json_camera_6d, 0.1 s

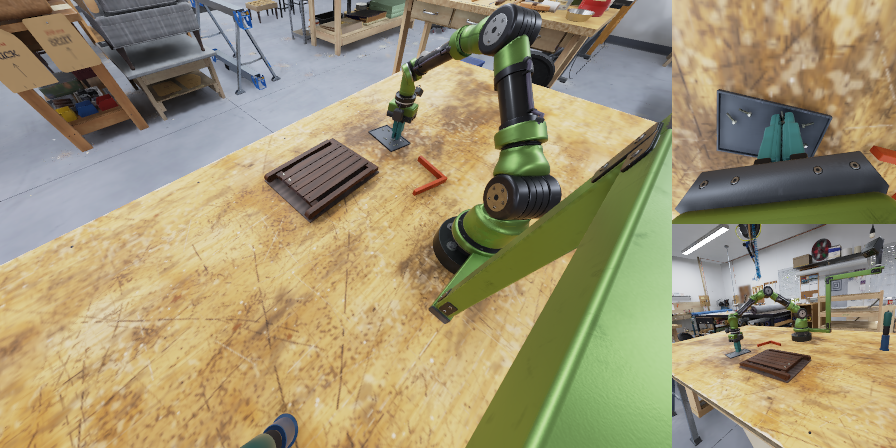R 238 -351 880, 1 57 82, 82 46 -33, 6. Camera 536, 0 -57 -82
{"arm": {"position": [0.238, -0.351, 0.880], "rotation": [0.566, -0.677, 0.471, 0.825, 0.461, -0.328], "gripper": 0.006}}

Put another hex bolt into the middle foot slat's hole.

{"arm": {"position": [0.237, -0.356, 0.873], "rotation": [0.565, -0.677, 0.471, 0.825, 0.460, -0.329], "gripper": 0.004}}
